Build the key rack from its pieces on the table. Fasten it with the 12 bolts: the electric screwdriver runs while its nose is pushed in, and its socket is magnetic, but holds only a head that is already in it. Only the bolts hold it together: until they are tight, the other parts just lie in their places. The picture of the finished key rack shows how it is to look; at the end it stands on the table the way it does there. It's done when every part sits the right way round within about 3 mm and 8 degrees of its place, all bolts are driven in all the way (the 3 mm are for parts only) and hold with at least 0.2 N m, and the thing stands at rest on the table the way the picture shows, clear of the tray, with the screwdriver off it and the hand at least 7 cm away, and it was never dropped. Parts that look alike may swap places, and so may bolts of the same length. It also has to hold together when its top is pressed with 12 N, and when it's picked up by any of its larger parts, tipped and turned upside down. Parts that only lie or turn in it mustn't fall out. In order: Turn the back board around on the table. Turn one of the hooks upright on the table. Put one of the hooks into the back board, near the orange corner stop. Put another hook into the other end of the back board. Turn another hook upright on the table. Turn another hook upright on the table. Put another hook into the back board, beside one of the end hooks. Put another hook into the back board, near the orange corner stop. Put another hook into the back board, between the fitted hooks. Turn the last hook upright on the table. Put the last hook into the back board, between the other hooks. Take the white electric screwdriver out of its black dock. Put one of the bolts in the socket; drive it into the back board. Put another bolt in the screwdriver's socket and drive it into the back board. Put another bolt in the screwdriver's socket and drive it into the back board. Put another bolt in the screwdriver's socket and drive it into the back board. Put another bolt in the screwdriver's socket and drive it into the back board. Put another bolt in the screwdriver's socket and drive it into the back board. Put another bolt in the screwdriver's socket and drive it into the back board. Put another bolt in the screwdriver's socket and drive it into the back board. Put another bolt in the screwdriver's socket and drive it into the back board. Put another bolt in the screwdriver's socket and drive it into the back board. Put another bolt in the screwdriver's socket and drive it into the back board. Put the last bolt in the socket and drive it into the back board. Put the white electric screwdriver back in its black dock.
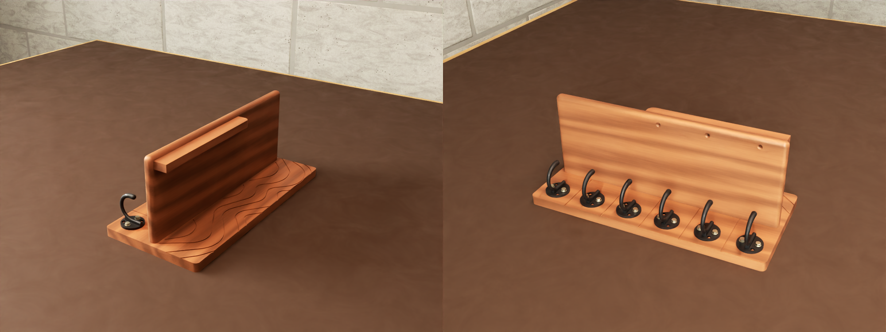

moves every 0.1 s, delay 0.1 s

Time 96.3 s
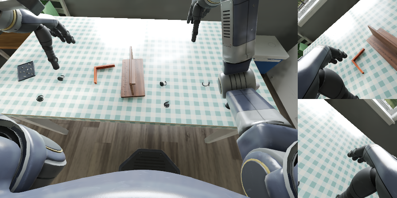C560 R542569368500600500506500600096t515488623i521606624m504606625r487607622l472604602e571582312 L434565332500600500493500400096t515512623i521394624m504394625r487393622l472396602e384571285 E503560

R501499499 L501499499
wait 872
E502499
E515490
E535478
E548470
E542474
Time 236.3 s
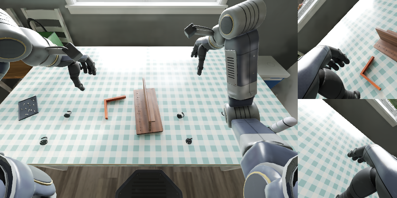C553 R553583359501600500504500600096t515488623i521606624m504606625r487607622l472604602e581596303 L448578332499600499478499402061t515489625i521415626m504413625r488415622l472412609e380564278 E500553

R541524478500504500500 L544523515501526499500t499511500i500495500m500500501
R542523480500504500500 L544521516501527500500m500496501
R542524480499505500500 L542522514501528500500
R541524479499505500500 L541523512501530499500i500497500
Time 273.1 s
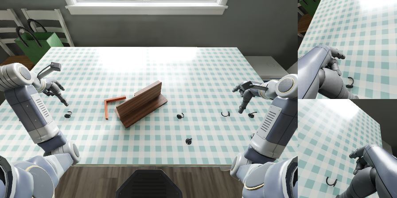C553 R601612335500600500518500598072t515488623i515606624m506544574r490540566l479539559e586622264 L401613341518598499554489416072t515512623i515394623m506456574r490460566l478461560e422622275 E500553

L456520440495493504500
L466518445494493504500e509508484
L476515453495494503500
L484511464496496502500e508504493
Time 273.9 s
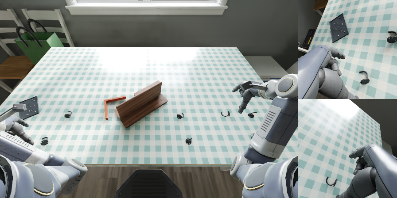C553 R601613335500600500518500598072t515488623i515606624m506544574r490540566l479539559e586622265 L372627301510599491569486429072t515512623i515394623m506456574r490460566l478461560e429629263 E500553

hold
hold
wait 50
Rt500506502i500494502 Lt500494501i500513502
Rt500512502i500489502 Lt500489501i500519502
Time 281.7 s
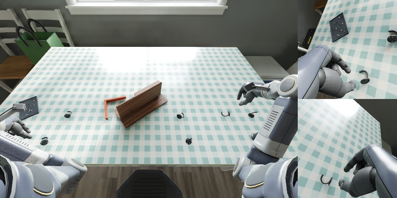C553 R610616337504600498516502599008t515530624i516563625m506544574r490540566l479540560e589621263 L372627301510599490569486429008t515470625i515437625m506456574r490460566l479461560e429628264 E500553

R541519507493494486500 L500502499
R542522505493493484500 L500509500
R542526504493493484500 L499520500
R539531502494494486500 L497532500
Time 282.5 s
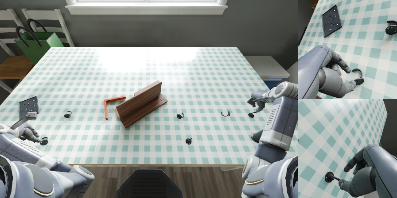C553 R642637340537591483505516599008t515530624i516563625m506544574r490540566l479540560e593619262 L371641302510599490569486429009t515470625i515437625m506456574r490460566l479461560e437632257 E500553

R504511497 L502511498
R501505498 L500505498
hold
hold
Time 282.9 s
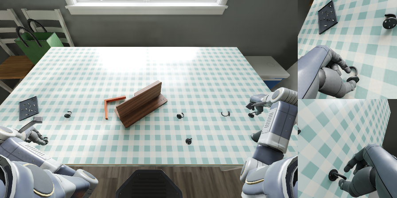C553 R645644339538591483504517599008t515530624i516563625m506544574r490540566l479540560e592620260 L372648301510599490569486429009t515470625i515437625m506456574r490460566l479461560e440632254 E500553

hold
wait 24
Lt500494499i500503500
L501501498i500504500
L502501498t500494500i500504500
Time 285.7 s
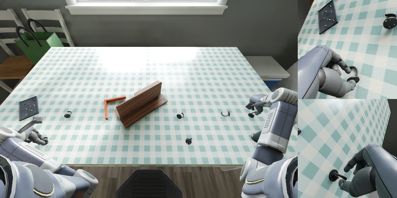C553 R645644339538591483504517599008t515530624i516563625m506544574r490540566l479540560e592620260 L372648301510599490569486429007t515469625i515438625m506456574r490460566l479461560e440632254 E500553

L502501498i500504500
Lt500497500i500504500
Lt500495500i500505500
Lt501500500i500505500
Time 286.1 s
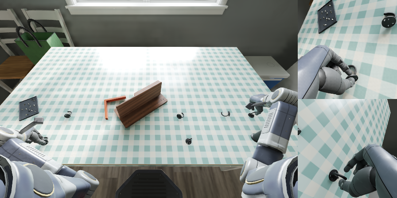C553 R645644339538591483504517599008t515530624i516563625m506544574r490540566l479540560e592620260 L372648301510599490569486429000t515463624i516444625m506456574r490460566l479461560e441632253 E500553

Lt500501500i500505500
Lt501496499i501503499r500500499
Lt501492498i501504498m500500497r500500497l500500498
L499499499t501492498i501504498l501500497
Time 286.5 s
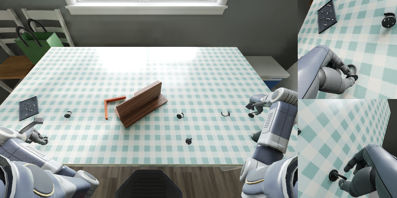C553 R645644339538591483504517599008t515530624i516563625m506544574r490540566l479540560e592620260 L372648301510599490569486429000t515462625i516448626m506456574r490460566l479461560e441632253 E500553

L499496499501502501500t500494498i501505498m500500497r500500497
L499493499502505502500m500500497r500500497l501499497
L499492500507512506500t500496499m500500497r500500497
L498493502512520509500m500500497
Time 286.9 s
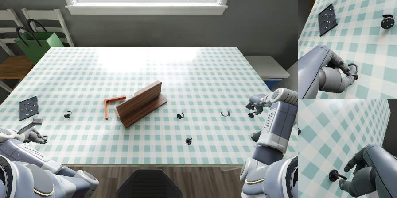C553 R645644339538591483504517599008t515530624i516563625m506544574r490540566l479540560e592620260 L372646301507599492565490425000t515459624i517448625m506456569r490460562l479460556e441632253 E500553

L498495503515524509500r500499498l500499498
L497497503517525508500m500500498
L496500503518526507500
L495501504519526505500
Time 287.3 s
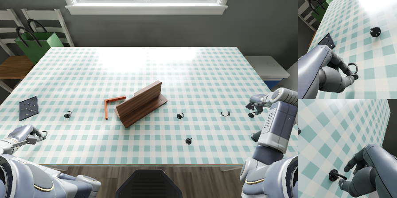C553 R645644339538591483504517599008t515530624i516563625m506544574r490540566l479540560e591620260 L370644303495599515534516407000t515459624i517448625m506456566r490459559l479459553e443633250 E500553

L493502505520526503500
L492503505520526502500
L491504506519526500500
L490505507517524499500
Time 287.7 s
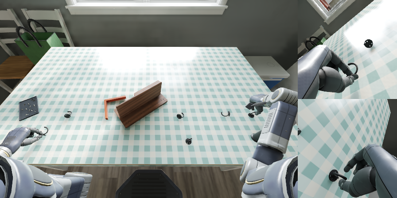C553 R645644339538591483504517599008t515530624i516563625m506544574r490540566l479540560e592620260 L368645307503590544496544410000t515459624i517449625m506456566r490459559l479459553e436632254 E500553

L492505507513517498500
L494506505507509498500
L497506498503504499500i500504499
L498505491
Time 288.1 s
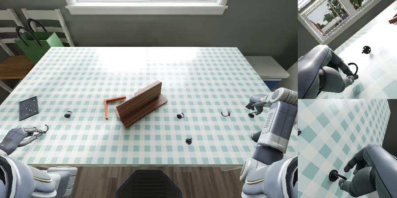C553 R645644339538591483504517599008t515530624i516563625m506544574r490540566l479540560e592620260 L365648310516581556479558422000t515459624i517449625m506456566r490459559l479459553e423628258 E500553

L498505488
L497505489
L497504490
L498505492t501496499i501504499
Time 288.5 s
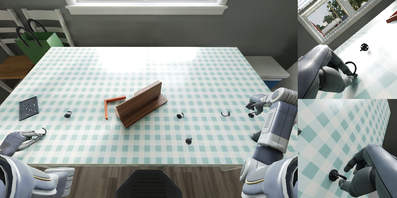C553 R645644339538591483504517599008t515530624i516563625m506544574r490540566l479540560e592620260 L364649306516581557478559422000t515459624i517448625m506456566r490459559l479459553e421627258 E500553

L499503495t500499500i500501500
Lt500500499i500499500
Lt500501500i500498500
Lt500503500i500496500
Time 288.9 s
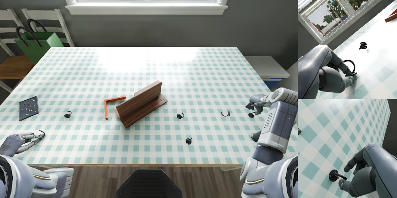C553 R645644339538591483504517599008t515530624i516563625m506544574r490540566l479540560e592620260 L364651304516581557479559422000t515460624i516447626m506456566r490459559l479459553e421627257 E500553

Lt500504500i499495500
Lt500508500i499492500m500501503r500500502l500501502
Lt500508500i499495500m500501505r500501505l500501504
Lt500509501m500500505l500501504
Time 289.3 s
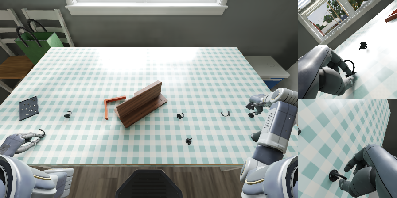C553 R645644339538591483504517599008t515530624i516563625m506544574r490540566l479540560e592620260 L364651304516581556479559422000t515463623i516441625m506457568r491459561l479460555e421627257 E500553

Lt500508501m500500505r500500504l500501504
Lt500508502m500500502l500500502
L498500494t500508502m500500502l500500501
L497500489t500509502
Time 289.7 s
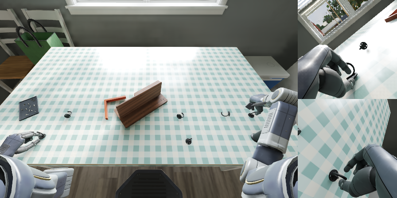C553 R645644339538591483504517599008t515530624i516563625m506544574r490540566l479540560e592620260 L364650304516581556479559422002t515465623i516439625m507457573r491459565l478461559e421627257 E500553

L496499485
L496496484
L497492488t500507502
L499487494499500501500t500507501i500497500
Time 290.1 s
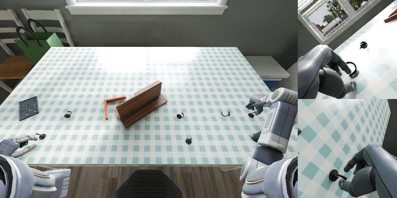C553 R645644339538591483504517599008t515530624i516563625m506544574r490540566l479540560e592620260 L362649299516581556479559422007t515470624i516439625m507457574r491459565l478461559e419627256 E500553

L500483499497499503500t500499500
L503483502494497506500t500496499
L506486506488493511500t500495499
L508489511482490516500
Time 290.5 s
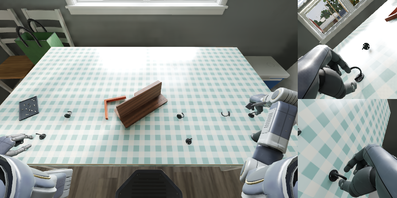C553 R645644339538591483504517599008t515530624i516563625m506544574r490540566l479540560e592620260 L362643298508586551478551417010t515472625i516437625m507457574r491459565l478461559e421627256 E500553

L509492515479489518500t500498500
L508494516478489517500
L508496516477489516500
L508498516476489515500
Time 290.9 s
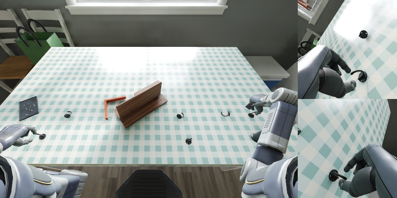C553 R645644339538591483504517599008t515530624i516563625m506544574r490540566l479540560e592620260 L365640304478596519484516403008t515470625i516437625m507457574r491459565l478461559e431631255 E500553

L506501514478490513500
L503505511482492511500
L499508506490495507500
L496509500496498502500
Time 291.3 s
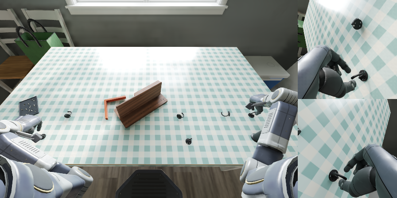C553 R645644339538591483504517599008t515530624i516563625m506544574r490540566l479540560e592620260 L366641308461591487497485401008t515470625i516437625m507457574r491459565l478461559e435631256 E500553

L497507498
L498502498
hold
hold
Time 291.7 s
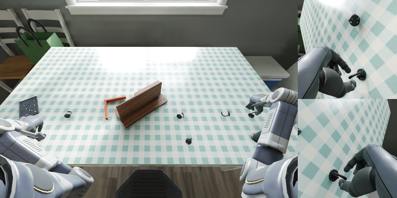C553 R645644339538591483504517599008t515530624i516563625m506544574r490540566l479540560e592620260 L365643308460591485498483401008t515470625i516437625m507457574r491459565l478461559e436632256 E500553

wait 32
R500500499 L499501500
R501501498 L499502501
R502502497t500505500i500495500 L499503501t500494500i500505500
L499504500
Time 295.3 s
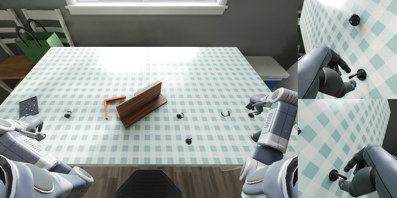C553 R645644339538591483504517599008t515530624i516563625m506544574r490540566l479540560e592620260 L365643309460591485498483401008t515470625i516437625m507457574r491459565l478461559e436632256 E500553

Rt500505500i501495500 L499503498t499494500i500505500
Rt500505500i501495500 L499501498t500495500i501505500
Rt500505500i501495500 Lt500495500i501505500
Rt500505500i500495500 Lt500494500i501505500
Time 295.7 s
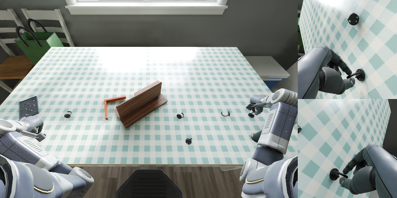C553 R646645339538591483504517599000t515536625i516557626m506544574r490540566l479540560e591620260 L365645309460591485498483401000t515463625i516443626m507457574r491459565l478461559e436632255 E500553

Rt499505500i500495500 Lt500497499
Rt500502499i500497499m500500499r500500499l500500499 Lt500497499i500503499m500500499
Rm500500498r500501498l500500498 Lm500500498r499500499l501500499
Ri500499499
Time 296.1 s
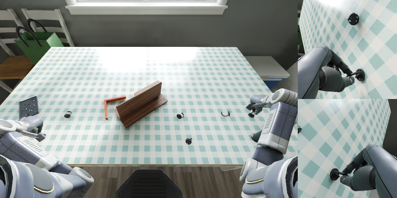C553 R646645339538591483504517599000t515538625i516554626m506544574r490540566l479540560e591620260 L365645309460591485498483401000t515460625i516445626m507457574r491459565l478461559e436632255 E500553

R499498499m500500498r500500498 Lr500500498
R499497499i500502500r500500499e503498498 L500497499t501497499m500500499l500500499
R499495499i500502500 L500495499
R500493499t501504499i500502500l501500499 L500493499
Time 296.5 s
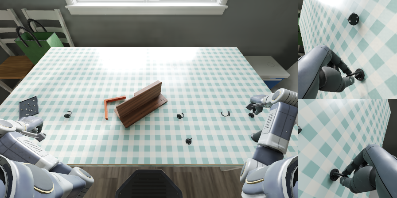C553 R645644339538591483504517599000t515537625i517551625m506544572r490540564l478540558e592620260 L365644309460591485498483401000t515460625i516445626m507457572r490459564l479461558e436632255 E500553

R500494498i500502500 L500494499t500498499
hold
R500499499 L499499499
hold
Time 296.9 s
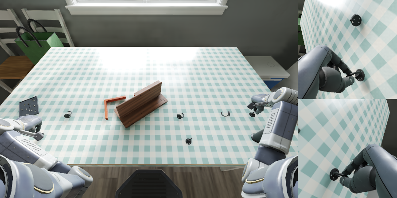C553 R645642338538591483504517599000t515537625i517551625m506544571r490540564l479540557e593620260 L365642309460591485498483401000t515460624i516445626m507457571r490459563l479461557e435631256 E500553

Ri499502500
hold
hold
Ri500502500
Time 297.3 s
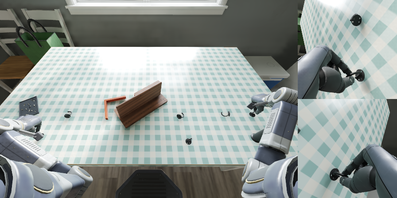C553 R646643338538591483504517599000t515537625i517551625m506544571r490540564l479540557e593620260 L365642308460591485498483401000t515460624i516445626m507457571r490459563l479461557e435631256 E500553

Ri500502500
Ri500502500
hold
hold
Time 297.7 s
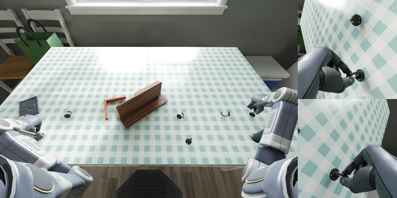C553 R646643338538591483504517599000t515537625i517551625m506544571r490540564l479540557e593620260 L365642308460591485498483401000t515460624i516445626m507457571r490459563l479461557e435631256 E500553

hold
hold
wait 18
R498494499 L500495500
R496487499500499500500 L500489500
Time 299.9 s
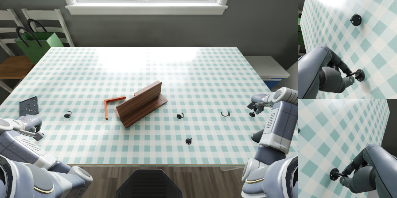C553 R646643338538591483504517599000t515537625i517551625m506544571r490540564l479540557e593620260 L365642308460591485498483401000t515460624i516445626m507457571r490459563l479461557e435631256 E500553

R486481502500493500500 L500478500
R473478505500487500500 L499466500
R462480506500483500500 L498458500
R457484506501480500500 L498454499
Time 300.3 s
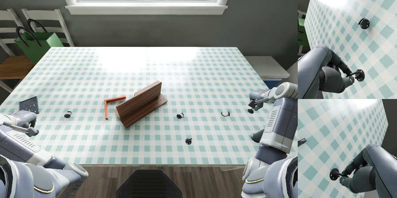C553 R639636340540591487494517598000t515537625i517551625m506544571r490540564l479540557e593619260 L365633309460591485498483401000t515460624i516445626m507457571r490459563l479461557e430630260 E500553

R454487506501478500500 L499455498
R451488506500478500500 L500459498
R451490506500478500500 L501468498
R452492506500478501500e499500502 L501478499
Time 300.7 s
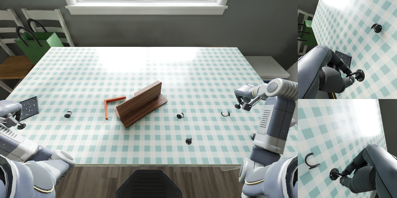C553 R620629343543590501463516592000t515537625i517551625m506544571r490540564l479540557e591621260 L365614309460591485498483401000t515460624i516445626m507457571r490459563l479461557e418623269 E500553

R453494507500478501500 L500488499
R455494508500478500500
R454496509500477500500
R454497509500477501500
